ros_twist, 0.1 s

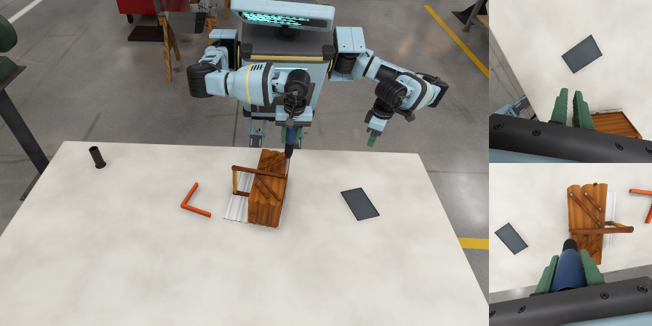R 463 13 1105, 0 0 -100, 1 -100 0, 34. L 401 311 1052, 0 0 -100, 87 -49 0, 11. Base. Camera 1283 -98 1823, -70 -4 -71, -5 100 0

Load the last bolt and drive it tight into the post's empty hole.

right_twist: {linear: {x: 0.008, y: -0.011, z: 0.010}, angular: {x: 0.00, y: 0.00, z: 0.00}}
right_gripper: {position: 0.001}
left_twist: {linear: {x: 0.000, y: 0.000, z: 0.000}, angular: {x: 0.00, y: 0.00, z: 0.00}}
left_gripper: {position: 0.011}
cmd_vel: {linear: {x: 0.000, y: 0.000}, angular: {z: 0.00}}
